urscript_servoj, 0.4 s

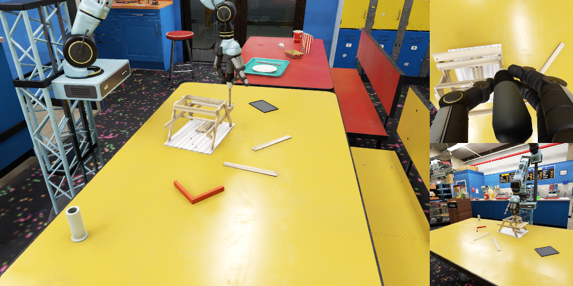R joints -29 28 -25 108 14 44 21, 683 92 251, 5 -3 -100, 92 -40 6, 23, tips 0 -20 175, 30 19 177, 0 26 178, -30 107 171. Torso joints 510. Base. Camera 826 -1326 729, -12 86 -49, 99 14 -1
servoj([-0.5139, 0.4899, -0.4426, 1.8933, 0.2389, 0.7636, 0.3617])
rq_move(216)
set_thumb([0.000, -0.020, 0.175])
set_index([0.030, 0.019, 0.177])
set_middle([0.000, 0.026, 0.178])
set_ring([-0.030, 0.107, 0.171])
set_torso([0.510])
set_base([0.000, 0.000, 0.0000])

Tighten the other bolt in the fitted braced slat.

servoj([-0.5234, 0.4930, -0.4398, 1.8902, 0.2396, 0.7624, 0.3739])
rq_move(241)
set_thumb([0.000, 0.004, 0.165])
set_index([0.030, -0.001, 0.169])
set_middle([0.000, 0.005, 0.170])
set_ring([-0.030, 0.108, 0.171])
